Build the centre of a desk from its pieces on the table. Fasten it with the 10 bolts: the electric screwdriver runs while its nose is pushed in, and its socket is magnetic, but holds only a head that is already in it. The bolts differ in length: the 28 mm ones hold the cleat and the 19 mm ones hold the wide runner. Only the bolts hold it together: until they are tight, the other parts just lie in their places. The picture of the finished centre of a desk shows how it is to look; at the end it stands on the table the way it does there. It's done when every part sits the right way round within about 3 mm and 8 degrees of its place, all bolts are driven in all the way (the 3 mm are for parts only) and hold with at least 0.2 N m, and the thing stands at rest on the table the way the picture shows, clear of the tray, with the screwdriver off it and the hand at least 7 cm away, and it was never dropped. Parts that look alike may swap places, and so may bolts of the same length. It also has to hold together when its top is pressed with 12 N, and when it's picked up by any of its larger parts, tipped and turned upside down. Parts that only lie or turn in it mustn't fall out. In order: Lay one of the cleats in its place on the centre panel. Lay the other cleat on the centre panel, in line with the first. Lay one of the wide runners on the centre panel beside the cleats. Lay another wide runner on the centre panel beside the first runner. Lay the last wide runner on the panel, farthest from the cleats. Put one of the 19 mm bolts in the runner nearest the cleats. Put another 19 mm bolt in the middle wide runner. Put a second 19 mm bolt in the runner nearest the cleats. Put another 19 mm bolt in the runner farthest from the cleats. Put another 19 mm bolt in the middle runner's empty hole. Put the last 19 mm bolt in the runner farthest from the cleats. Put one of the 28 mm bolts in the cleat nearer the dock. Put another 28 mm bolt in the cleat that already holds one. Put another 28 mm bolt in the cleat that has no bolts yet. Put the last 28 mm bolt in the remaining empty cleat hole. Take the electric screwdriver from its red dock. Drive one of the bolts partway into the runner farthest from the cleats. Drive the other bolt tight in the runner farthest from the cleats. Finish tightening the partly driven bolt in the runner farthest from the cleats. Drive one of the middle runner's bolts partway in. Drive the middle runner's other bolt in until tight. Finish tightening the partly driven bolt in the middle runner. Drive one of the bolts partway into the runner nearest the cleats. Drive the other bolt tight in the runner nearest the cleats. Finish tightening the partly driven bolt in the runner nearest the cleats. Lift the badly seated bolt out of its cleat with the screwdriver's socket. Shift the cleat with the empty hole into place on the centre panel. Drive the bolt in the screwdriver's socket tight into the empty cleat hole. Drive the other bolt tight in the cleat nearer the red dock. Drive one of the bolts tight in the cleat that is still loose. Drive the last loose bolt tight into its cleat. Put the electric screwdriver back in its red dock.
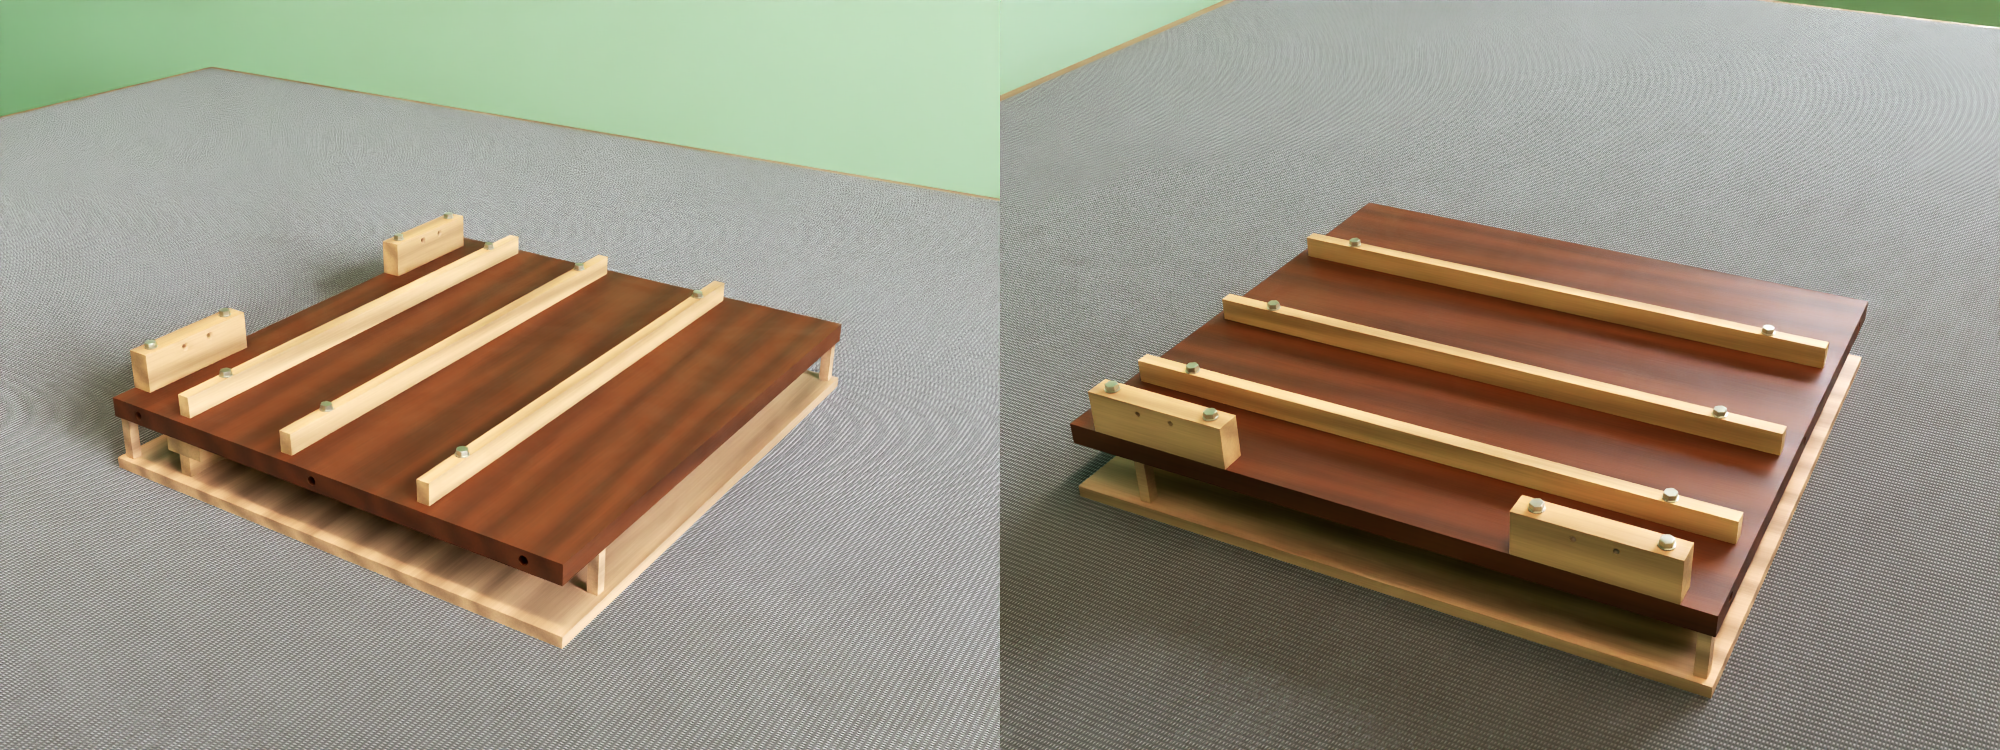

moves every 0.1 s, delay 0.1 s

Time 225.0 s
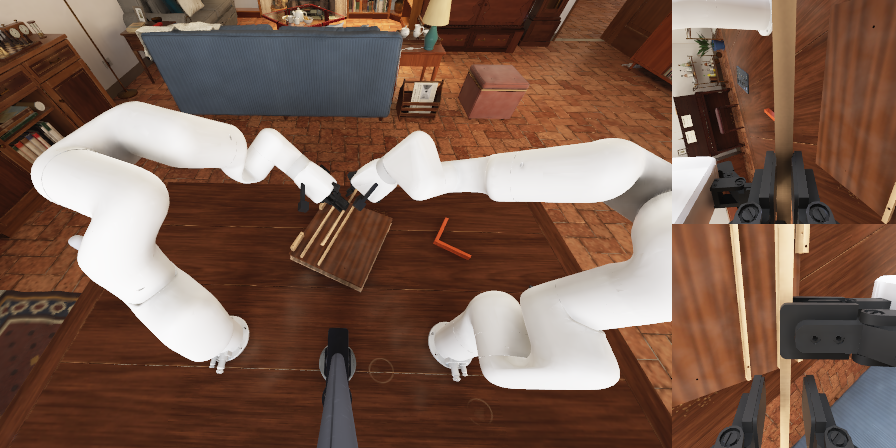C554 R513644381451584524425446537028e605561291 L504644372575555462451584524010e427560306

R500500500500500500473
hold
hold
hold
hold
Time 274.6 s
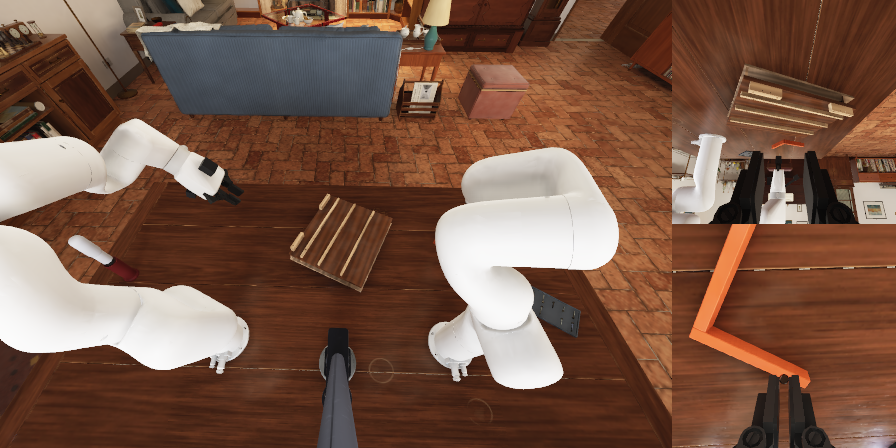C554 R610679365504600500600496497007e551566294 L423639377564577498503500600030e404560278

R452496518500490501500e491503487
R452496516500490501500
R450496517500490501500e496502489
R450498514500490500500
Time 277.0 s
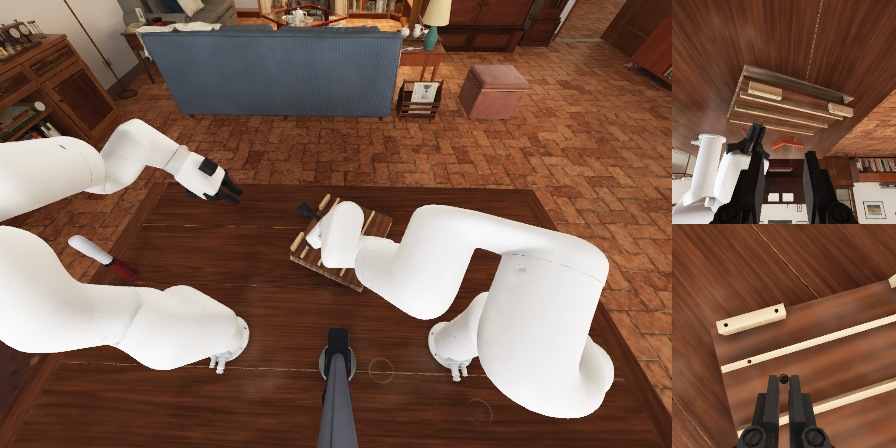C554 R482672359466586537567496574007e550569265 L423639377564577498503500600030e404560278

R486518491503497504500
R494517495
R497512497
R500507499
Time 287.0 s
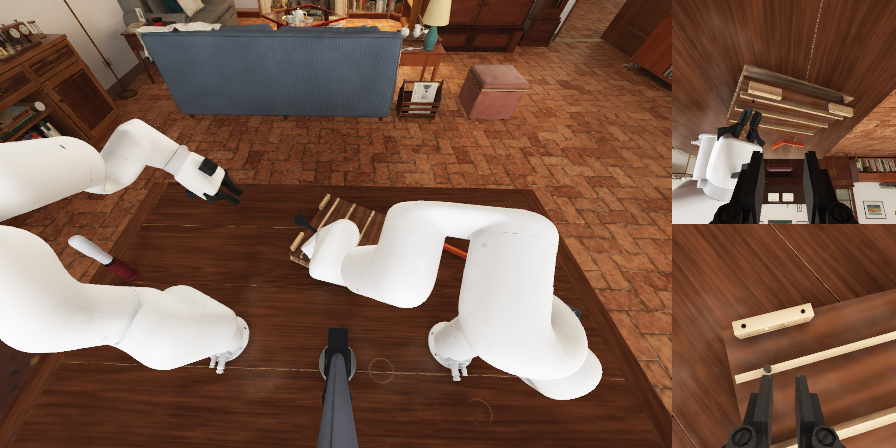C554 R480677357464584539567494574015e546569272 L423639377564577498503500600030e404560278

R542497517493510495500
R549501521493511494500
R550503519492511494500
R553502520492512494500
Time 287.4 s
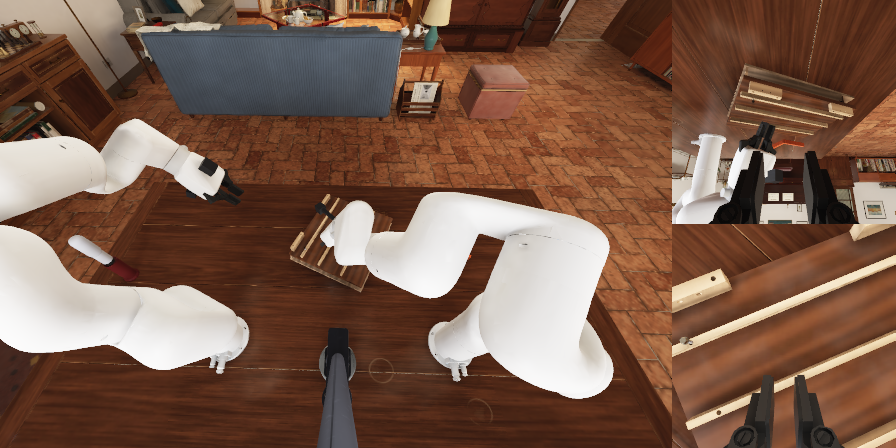C554 R498677364477591535577495563015e551567270 L423639377564577498503500600030e404560278

R553502518491511494503
R552501516491512494503
R551501512491512495503
R552503509491511496495
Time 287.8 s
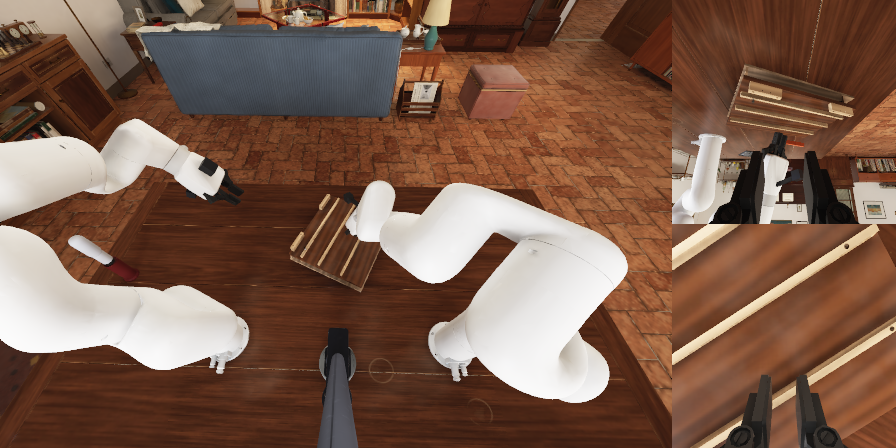C554 R521677371490596526587496549018e549568269 L423639377564577498503500600030e404560278

R555504508491512496500
R552503504491511496500
R553501502491511496505
R552501501490512497500e499499518
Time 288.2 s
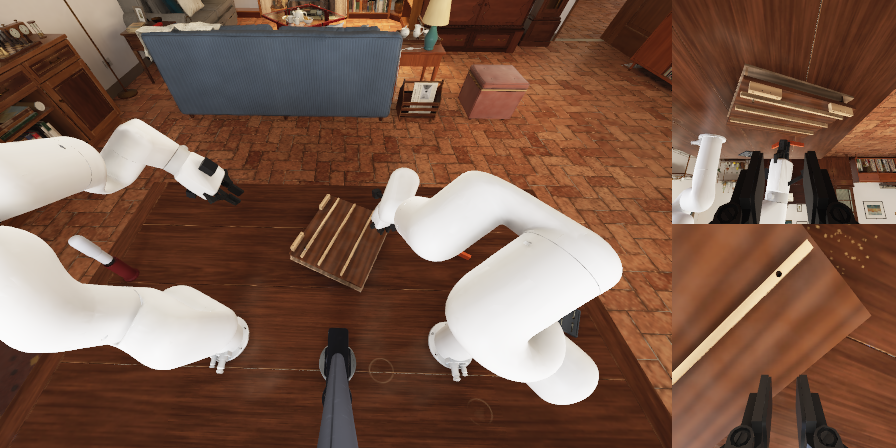C554 R545679374499599513594497534017e547568273 L423639377564577498503500600030e404560278

R552501499490512497500
R554502497490512497500
R553502494490511498500e504497525
R552500492490511499500
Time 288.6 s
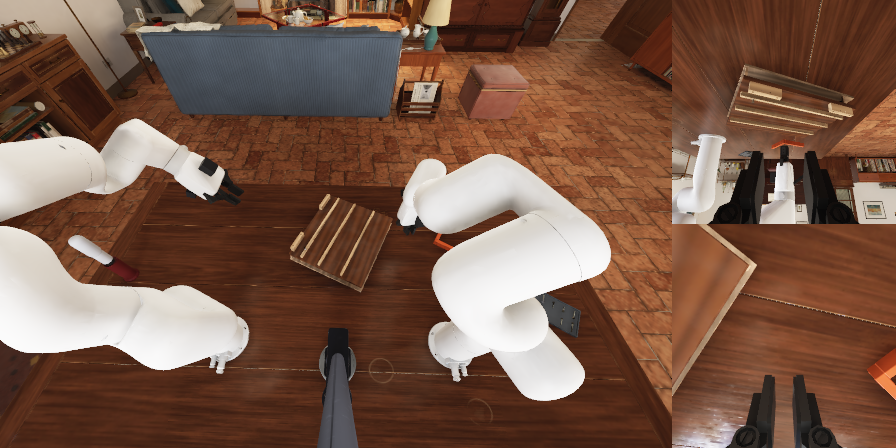C554 R568680373504600498598497517013e546568282 L423639377564577498503500600030e404560278

R551500489490512499500
R552502488489512499500e511497529
R552502485489512500500
R550500484489512501500
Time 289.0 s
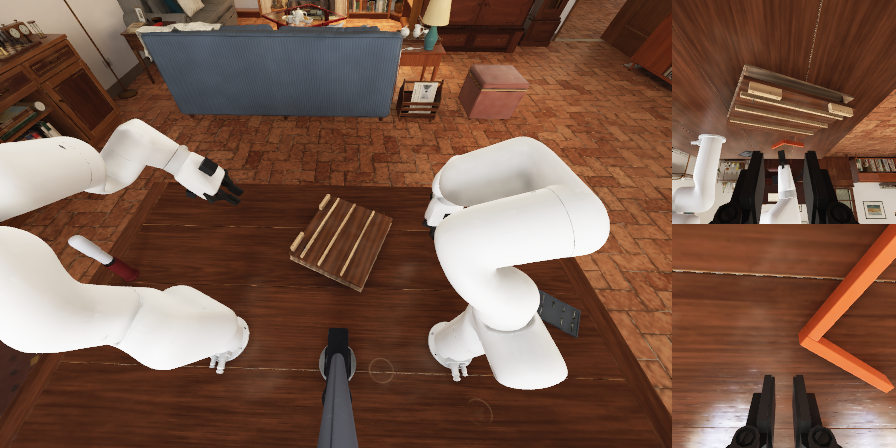C554 R590680368502598482600498500013e550567293 L423639377564577498503500600030e404560278

R547499482490512501500
R550500477490513501500e518501528
R548501475489512502500
R548501475489513502500
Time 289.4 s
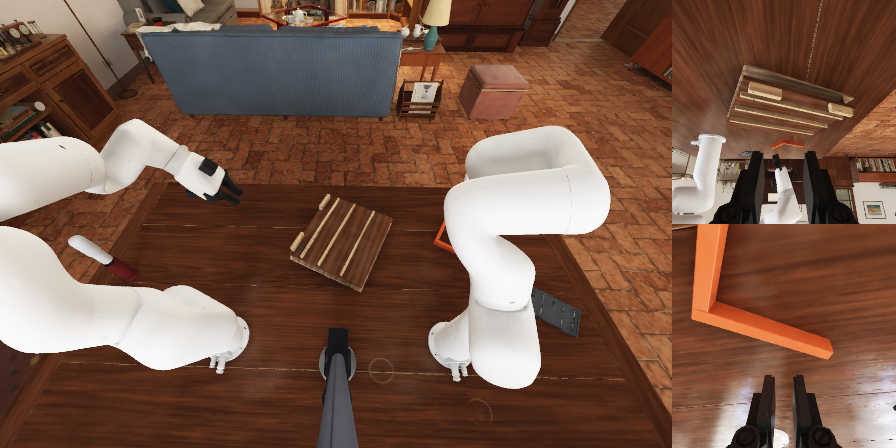C554 R612680359495594467598499482013e557566306 L423639377564577498503500600030e404560278

R544501475490512503500
R546500472490513504500
R543500471489513504500
R541501468489514504500
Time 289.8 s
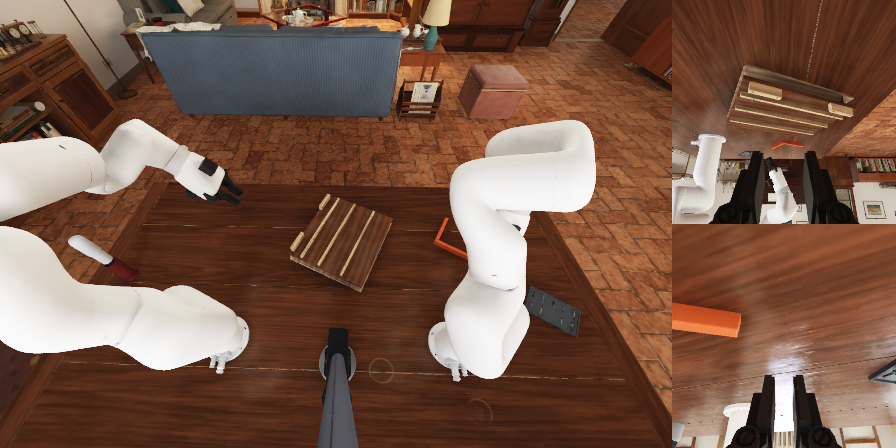C554 R631680348483587454593499464013e566570321 L423639377564577498503500600030e404560278

R537501467490514506500
R538500464490515506500
R536501465490514507500
R537502464490514508500
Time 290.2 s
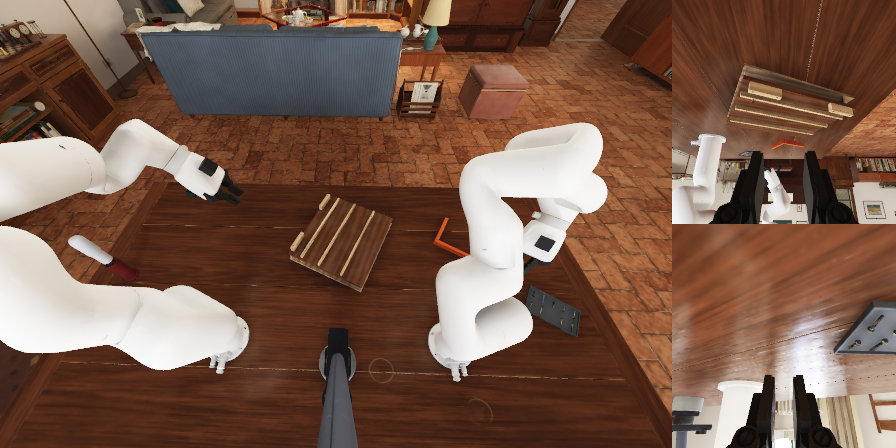C554 R648681333465577447583500445013e579579336 L423639377564577498503500600030e404560278

R534506465491514507500
R526511472493512506500
R516514481495507505500
R509512487497504502500
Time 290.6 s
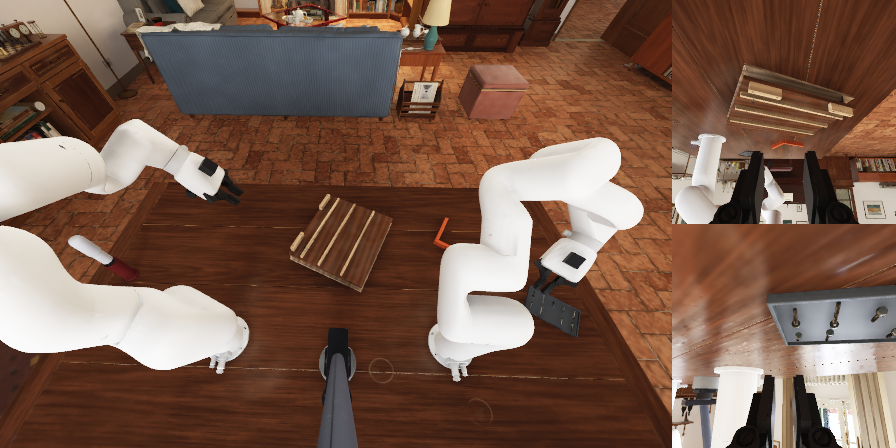C554 R661684320448566446572500430013e599591344 L423639377564577498503500600030e404560278

R504508496
R501503499500501500500
R500501499
hold
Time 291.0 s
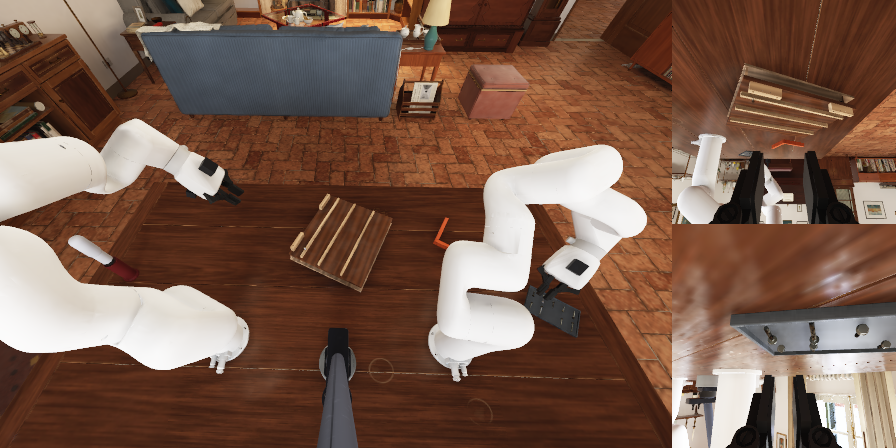C554 R662687317445564447570500428013e604595345 L423639377564577498503500600030e404560278

hold
hold
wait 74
R498503497500499500500
R495506494
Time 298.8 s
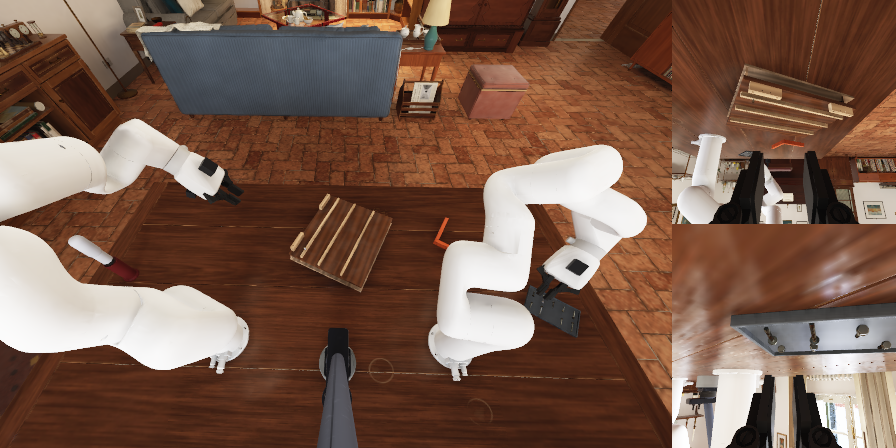C554 R662687317445564446570500428013e604595345 L423639377564577498503500600030e404560278

R492510492500499500500
R492512493500498500500
R494510495
R496506497
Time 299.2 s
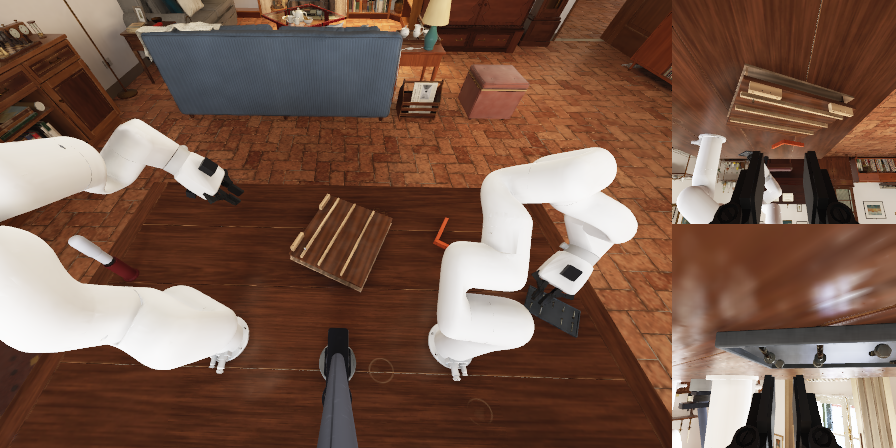C554 R659691314446564445572500430013e602596345 L423639377564577498503500600030e404560278

R499502498
hold
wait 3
R500501500
R500501500500500500497
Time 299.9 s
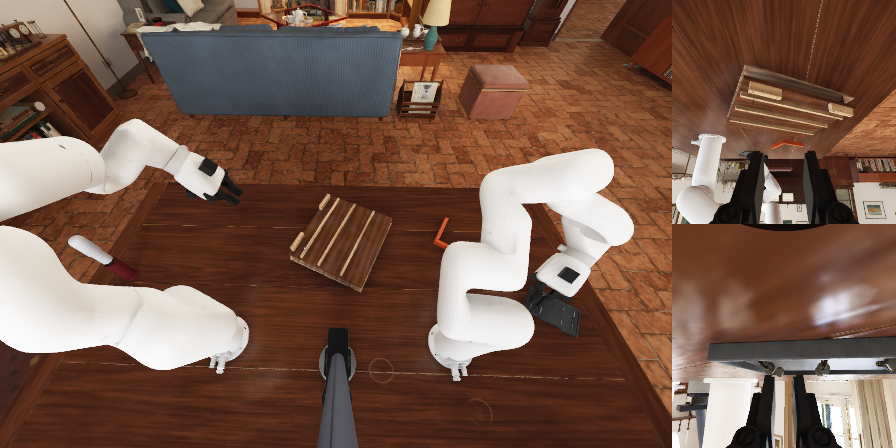C554 R658692314446564445572500430013e602596346 L423639377564577498503500600030e404560278

hold
R500501500
R499502500
R499502499
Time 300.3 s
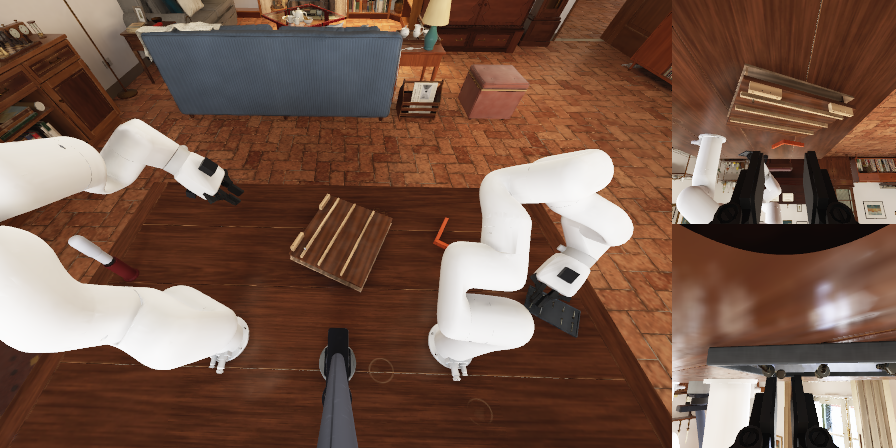C554 R658693314446564445572500430010e602596346 L423639377564577498503500600030e404560278

hold
R499502500
hold
R499502500
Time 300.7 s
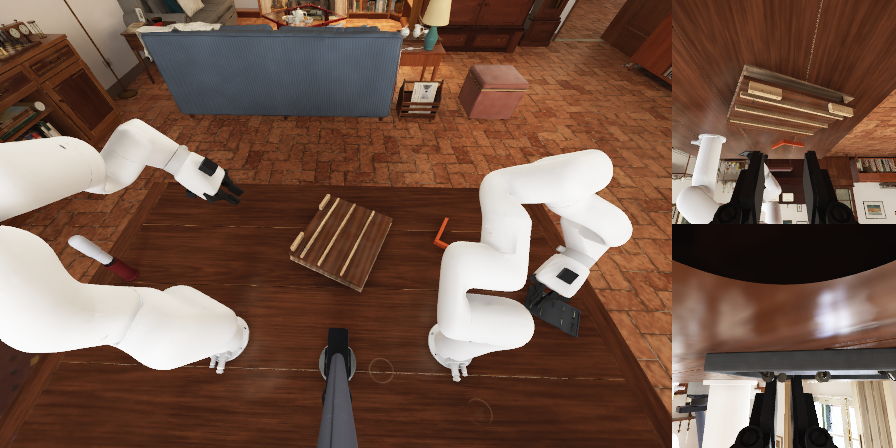C554 R658694313446564445572500430010e602596346 L423639377564577498503500600030e404560278

hold
hold
hold
R500501500500500500497
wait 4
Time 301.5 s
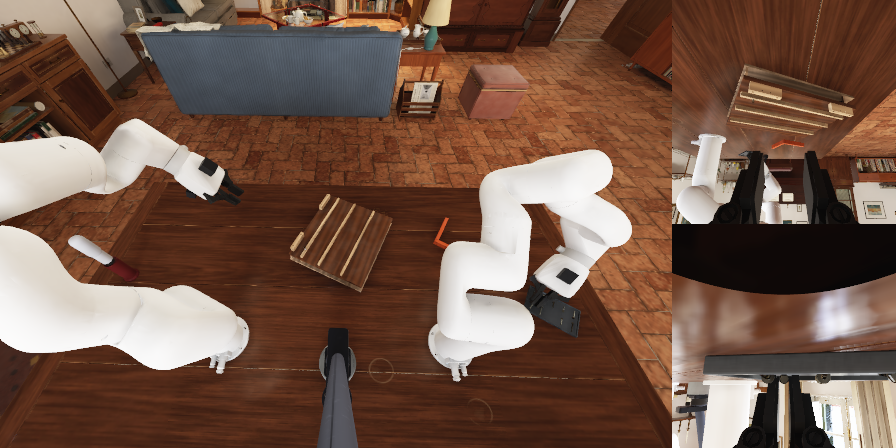C554 R658694313446564445572500430007e602596346 L423639377564577498503500600030e404560278

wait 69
R499499500
R499495501
R497487504502498499500
R493479509503497498500
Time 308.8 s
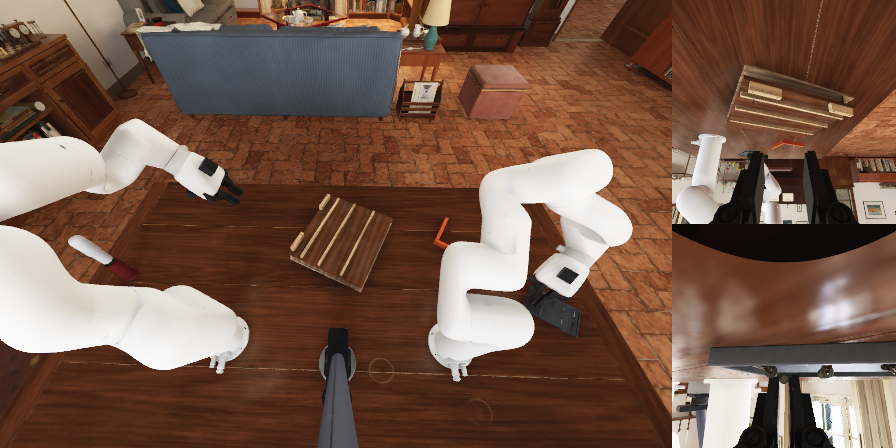C554 R658692314447564445572500430007e602596346 L423639377564577498503500600030e404560278

R488478517504494496500
R482481524506490494500
R478488531507488493500
R474492536509486493500
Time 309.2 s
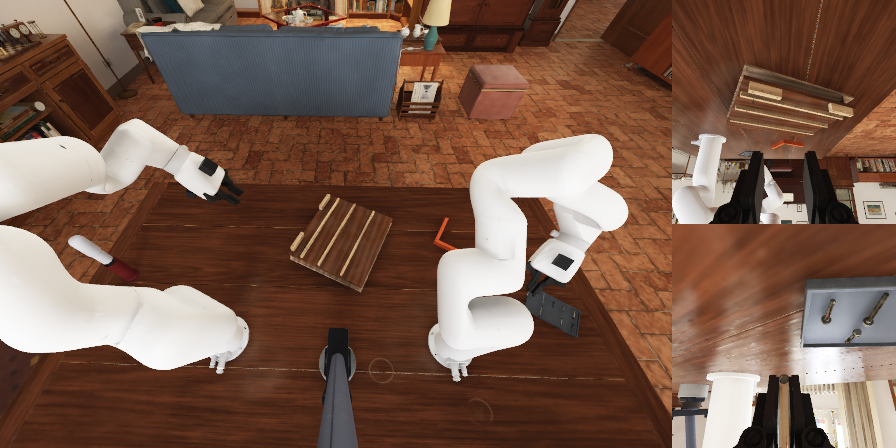C554 R651684322458572445579500439007e590586341 L423639377564577498503500600030e404560278

R469495539510485493500
R466496538510486493500
R461496537510485493500e468475461
R460495534511485494500
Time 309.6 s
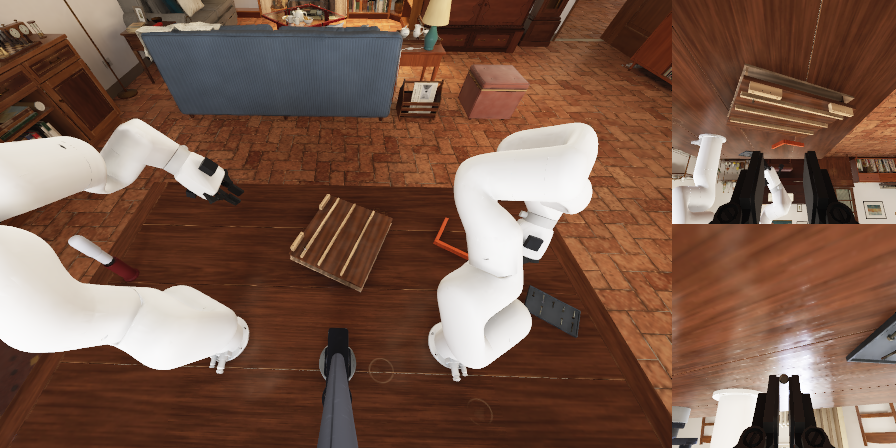C554 R638681339478584450590499457007e573575330 L423639377564577498503500600030e404560278

R459496531511486495500
R457496531511486496500
R455497529511487497500
R453498526511487497500
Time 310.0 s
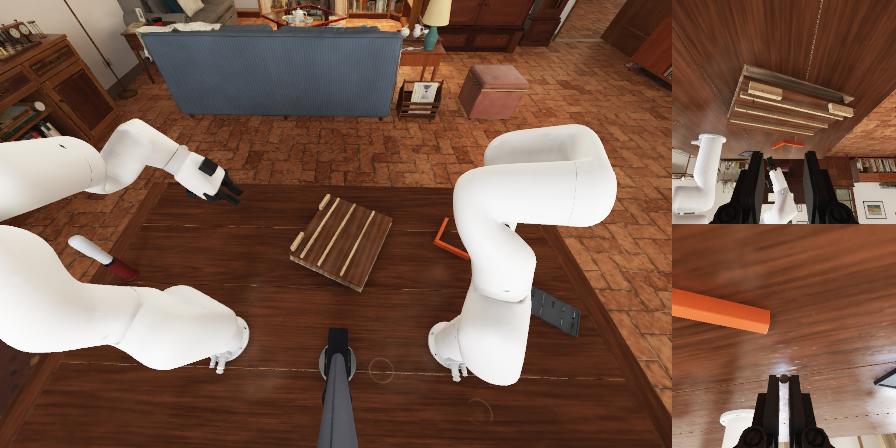C554 R620679352494592462597497477007e563566312 L423639377564577498503500600030e404560278

R452499522511487498500
R451497521511486498500
R452496518511487499500
R450495515511487500500
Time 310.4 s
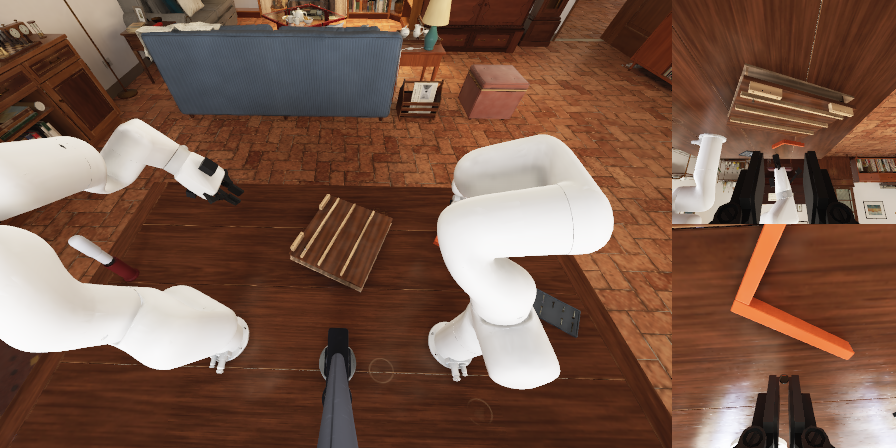C554 R599678362504597477600495496007e552566297 L423639377564577498503500600030e404560278

R449496512511487500500e484506462
R448496511511487501500
R449496506511487501500
R449495503511487502500e496507461
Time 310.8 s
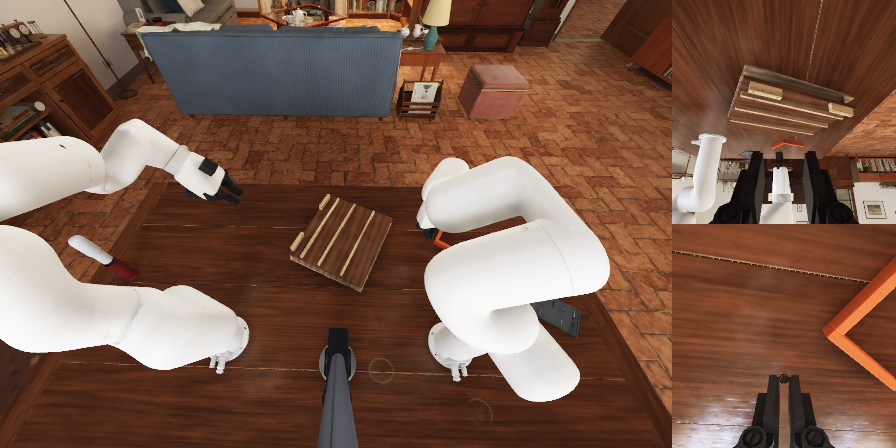C554 R577677367506600495599495514007e544569281 L423639377564577498503500600030e404560278

R449495501511487503500
R449496500510488503500e504506467
R448497498510488503500
R449498496510488503500e509504473
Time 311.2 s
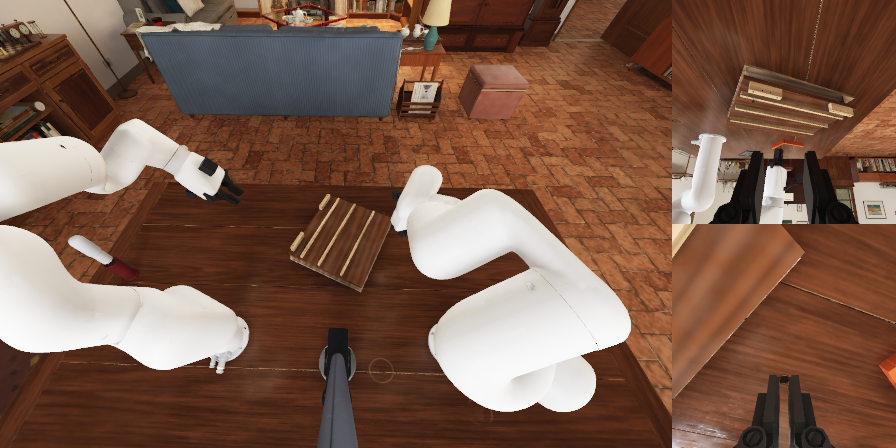C554 R555674367503599511595494532007e543572265 L423639377564577498503500600030e404560278

R448498494510487504500
R448498491510488505500
R448498488510488505500e514501482
R448498488509488506500
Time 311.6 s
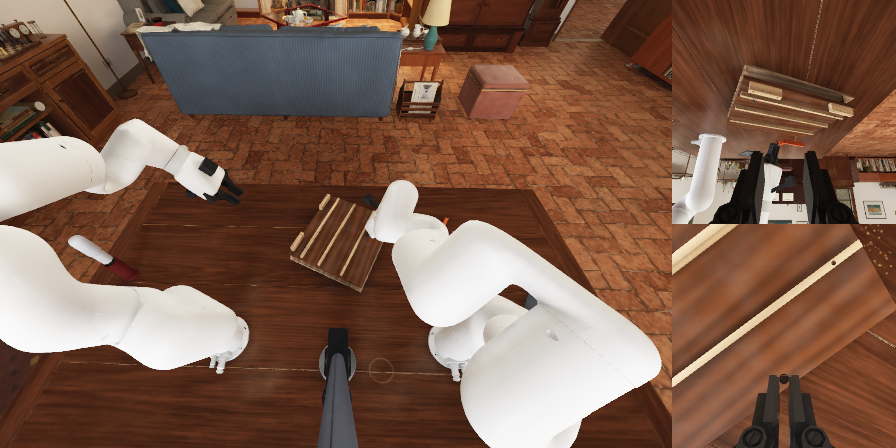C554 R532674364494596526587493548007e547574254 L423639377564577498503500600030e404560278

R449497486509487506500
R452497483509487506500
R454497480509488507500e515494496
R455496479508488507500
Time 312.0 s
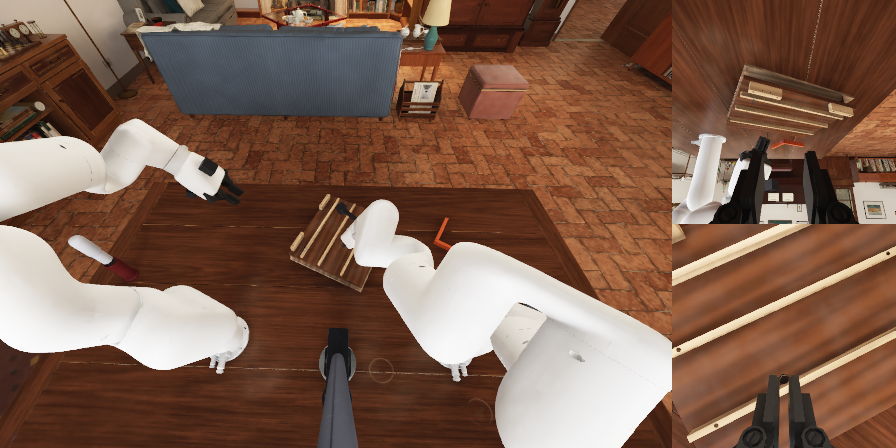C554 R510672357479591536578493563007e553574249 L423639377564577498503500600030e404560278

R460499480507489506500
R466505481506490506500
R477511485505493504500
R486515490503496503500
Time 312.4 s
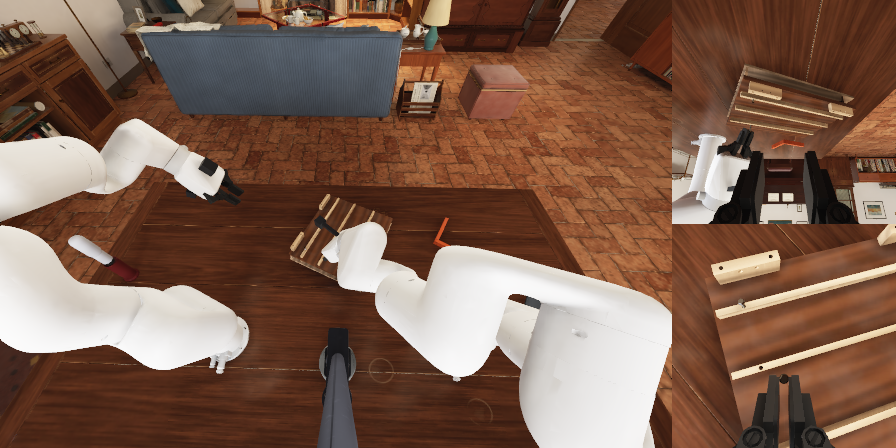C554 R494673349465585541568493573007e557570252 L423639377564577498503500600030e404560278

R494516494
R498512498
R499507499
hold
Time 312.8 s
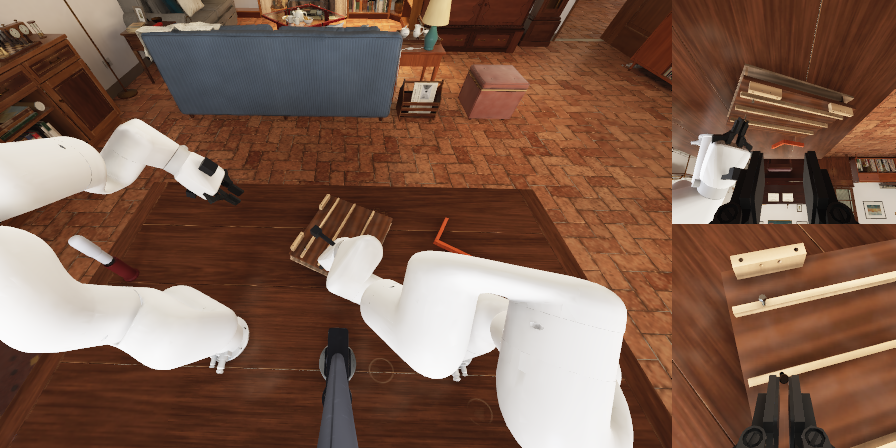C554 R491679347463583541566492575007e552572253 L423639377564577498503500600030e404560278

hold
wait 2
R500500501501500500500
hold
hold
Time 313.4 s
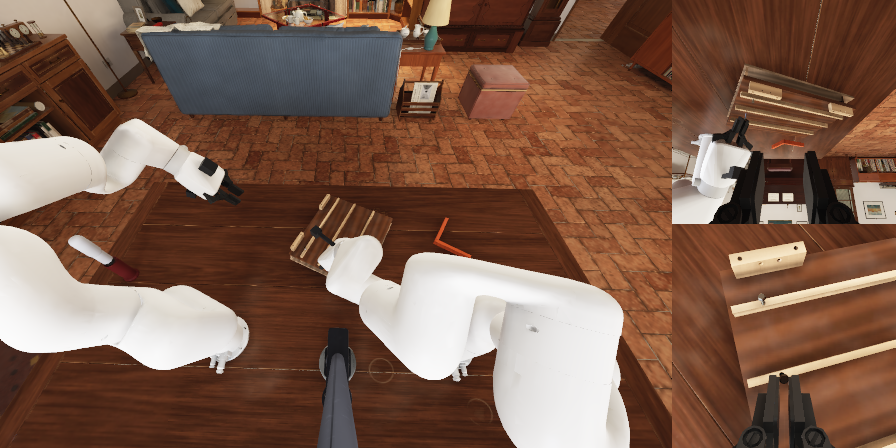C554 R491679347463583542566492575007e551573253 L423639377564577498503500600030e404560278

hold
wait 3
R500501499
R500502500
R500502500
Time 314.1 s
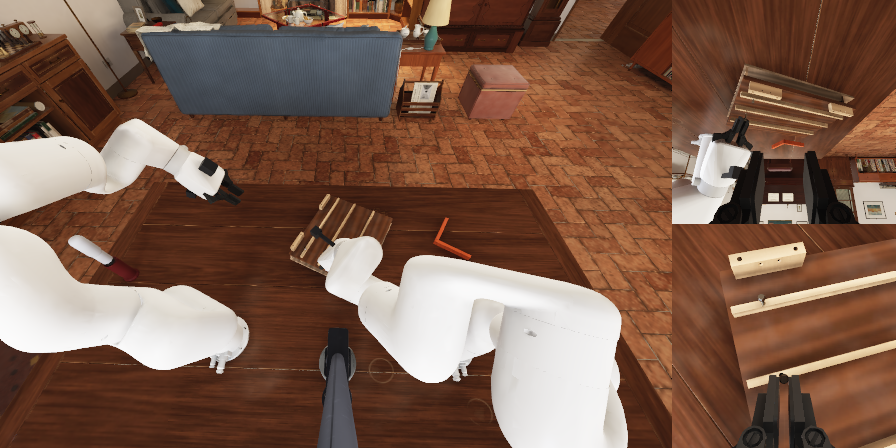C554 R491679347463583542566492575007e551573252 L423639377564577498503500600030e404560278

R500502500
hold
R500502500
hold
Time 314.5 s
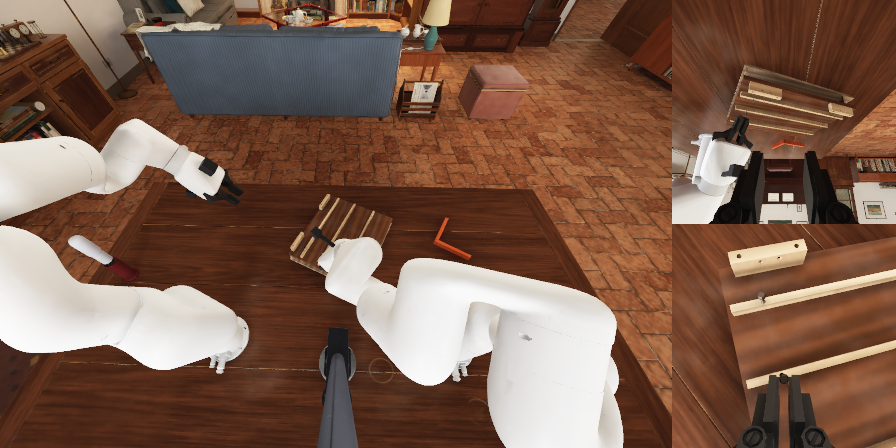C554 R491680347463583542566492575007e550574252 L423639377564577498503500600030e404560278

R500502500
R500502500
hold
R500501500
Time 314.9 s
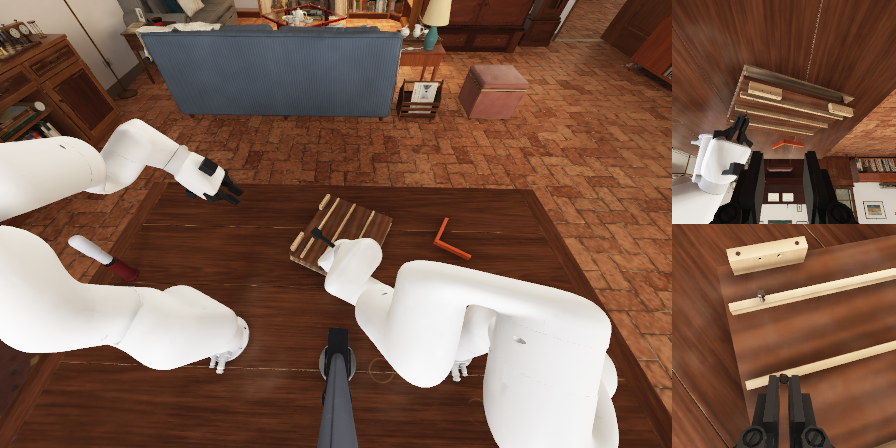C554 R491681347463583542566492575007e549575251 L423639377564577498503500600030e404560278

R500502500
R500502500
R500501500
R501501500
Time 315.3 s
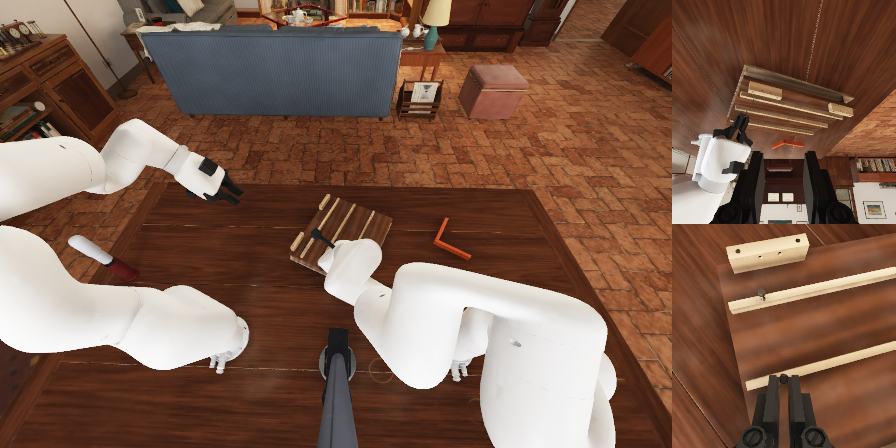C554 R491682347463583542566492575007e548575251 L423639377564577498503500600030e404560278

R500502500
hold
hold
hold
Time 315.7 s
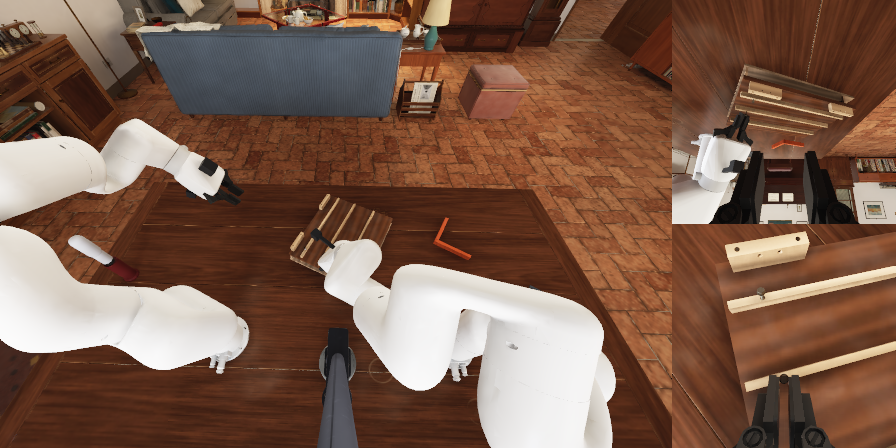C554 R491682347463583542566492575007e548576250 L423639377564577498503500600030e404560278

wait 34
R500500500500500500510
hold
hold
hold
hold
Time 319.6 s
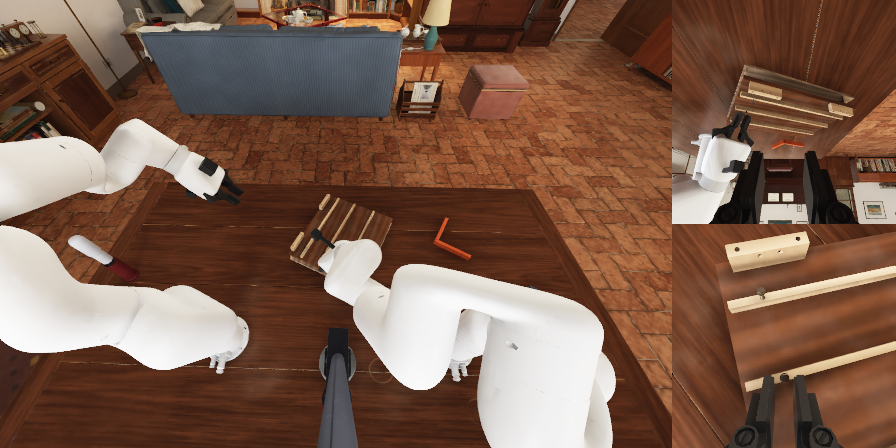C554 R491682347463583542566492575017e548576251 L423639377564577498503500600030e404560278

R501497501
R501494501
R505489504498501499500
R510484509497502497500e521477524
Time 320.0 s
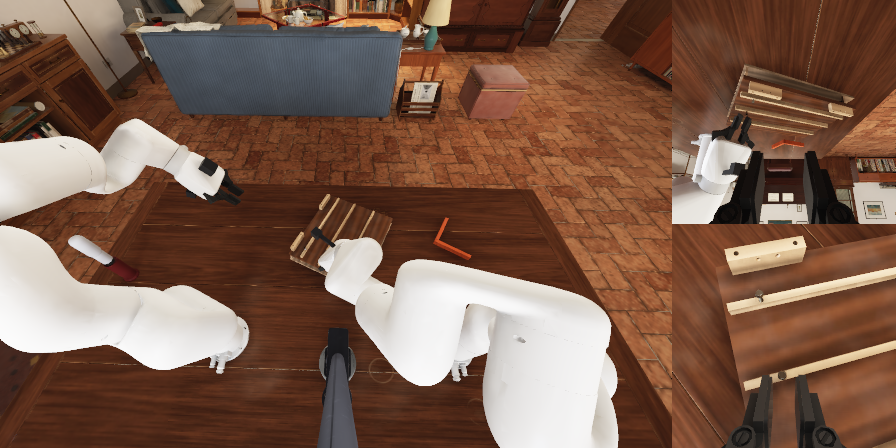C554 R492681347463583542566492575017e549575251 L423639377564577498503500600030e404560278

R520485518495504495500e518484516
R527491523492506493500
R537498528490508491500
R541501530489509491504
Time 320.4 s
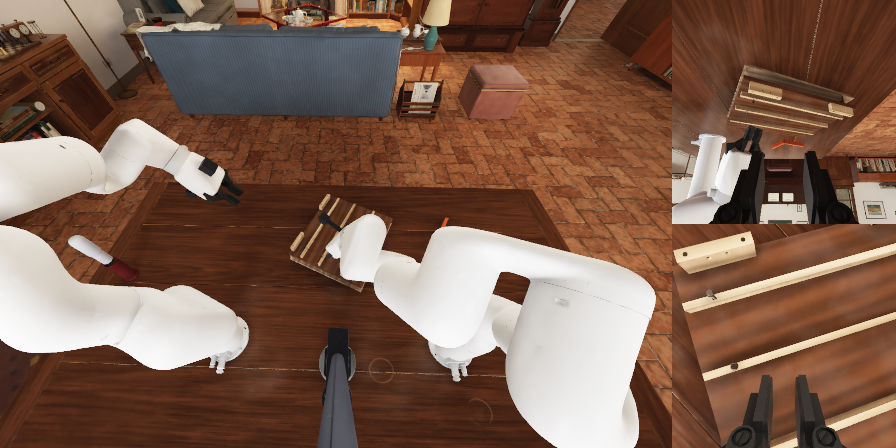C554 R501676355474590536571493570017e555569257 L423639377564577498503500600030e404560278

R545502530489510491500
R546501530489509492500
R548501528490509492500
R548501524490509493497
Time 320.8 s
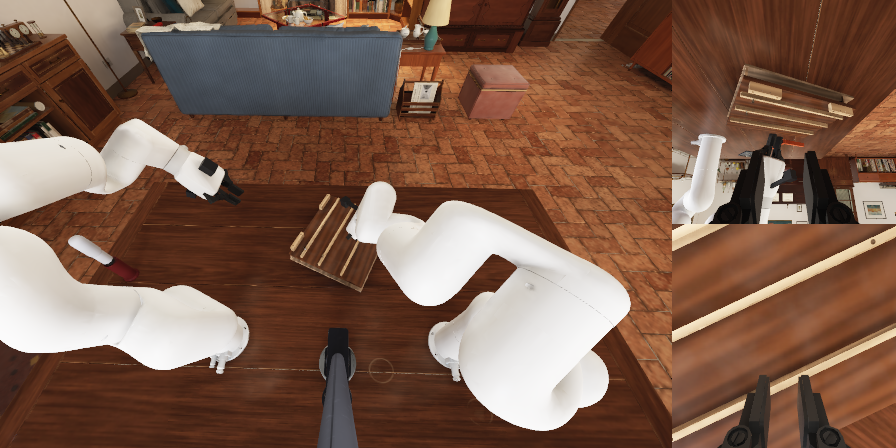C554 R521676369490597523579494561021e547571262 L423639377564577498503500600030e404560278

R549501521490509494500e490499530
R550502518491509495500
R549503516493509495500
R549503514494509496500
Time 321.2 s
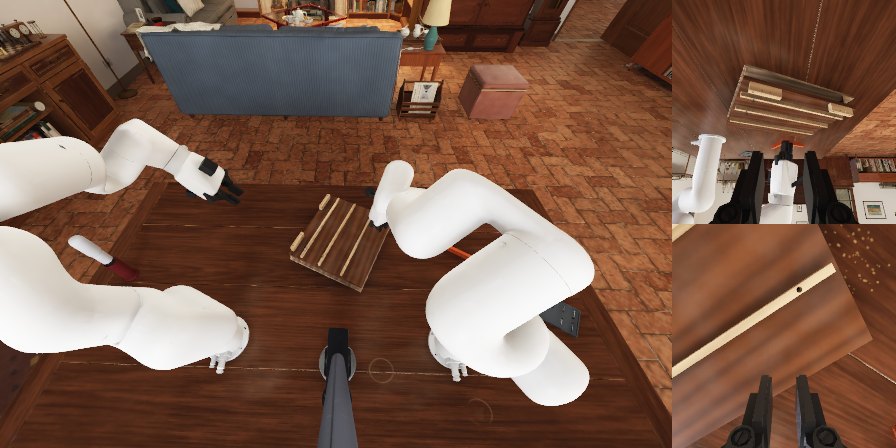C554 R543677377501600510586494550018e542571274 L423639377564577498503500600030e404560278

R548502511495509497500e501498525
R552502509497510498500
R551503507499509499500
R553503504500509500500
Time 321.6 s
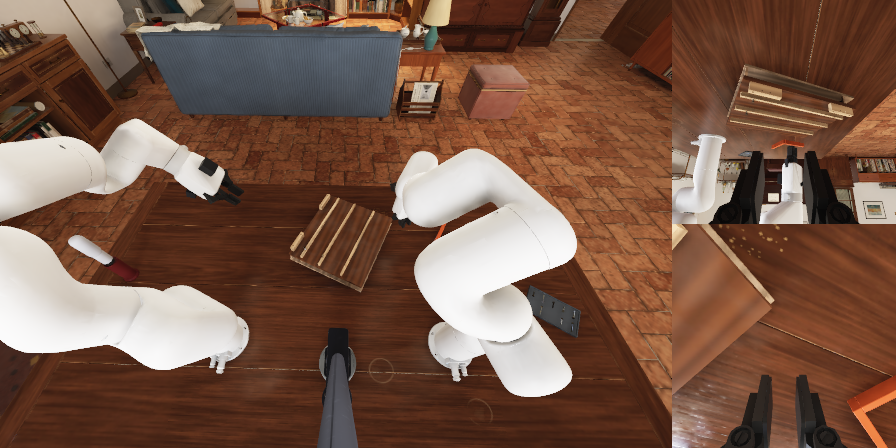C554 R564678382505600503592494538018e542571286 L423639377564577498503500600030e404560278

R554502501500509500500
R553501497500509500500
R552501494500509500500
R552500491500510499500e511496514
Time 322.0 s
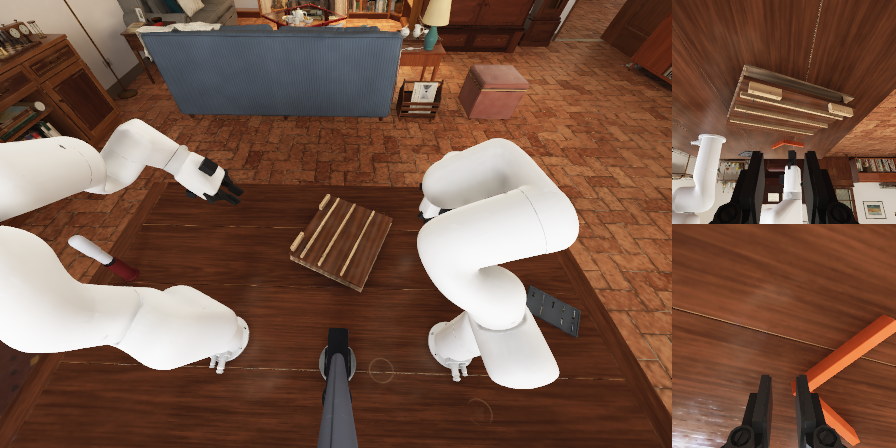C554 R588679381505600501597495525018e545569295 L423639377564577498503500600030e404560278

R551500489500509499500
R552500488501509500500
R550501485501509500500
R549503481500510499500
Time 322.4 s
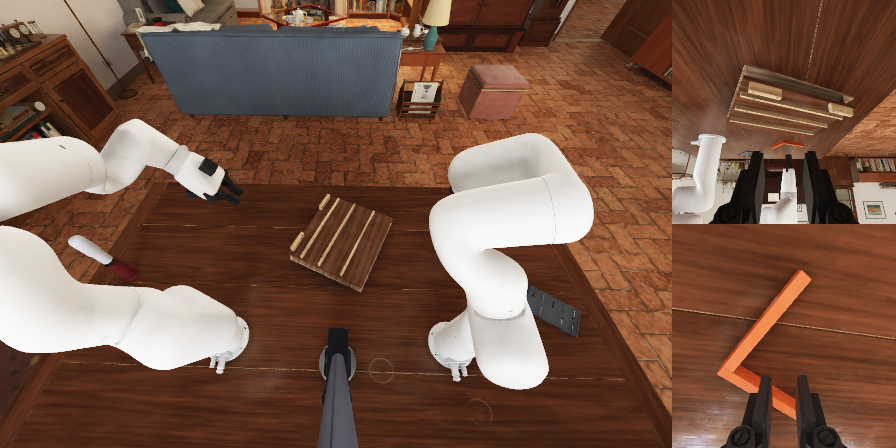C554 R610679377506600501599494511018e551568301 L423639377564577498503500600030e404560278

R547504478500510499500e517497513
R548502476500510500500
R548501474499510500500
R545500473497509500500
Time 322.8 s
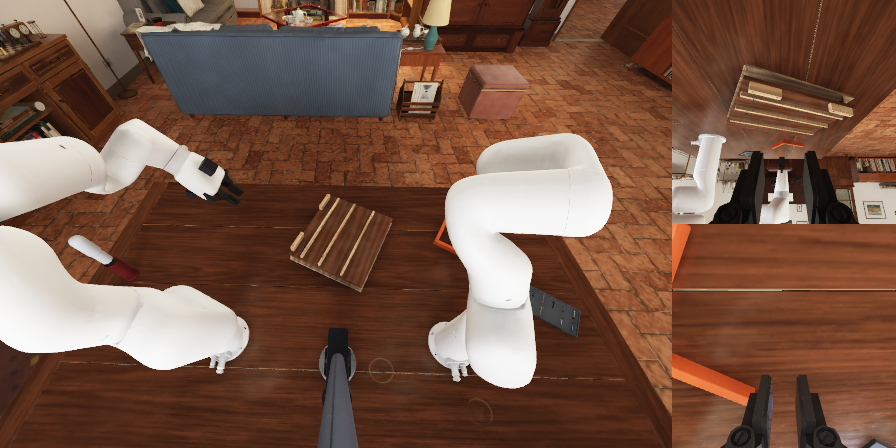C554 R631681367505600500600495496018e558566307 L423639377564577498503500600030e404560278

R542501469494509501500
R541501466492510502500
R538501464489510502500
R535500462486510503500
